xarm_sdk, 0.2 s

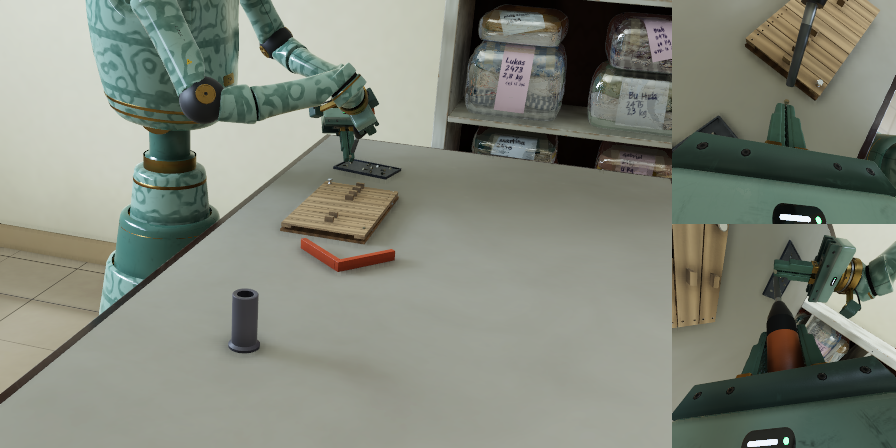R 471 30 175, 7 83 -55, -61 47 64, 37. L 412 125 64, 31 -62 -72, -89 -45 0, 2. Base. Camera 902 -1881 643, -23 91 -34, 96 27 6
right.set_servo_cartesian([471.2, 30.4, 175.0, 130.7, 32.9, -159.5])
right.set_gripper_position(287)
left.set_servo_cartesian([411.9, 125.4, 63.8, 180.0, -43.7, -63.3])
left.set_gripper_position(12)
base.move(0.0, 0.0, 0.0)

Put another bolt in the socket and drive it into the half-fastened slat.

right.set_servo_cartesian([471.3, 30.0, 175.8, 130.6, 32.8, -159.6])
right.set_gripper_position(1)
left.set_servo_cartesian([412.3, 125.5, 64.4, 179.7, -43.2, -63.1])
left.set_gripper_position(41)
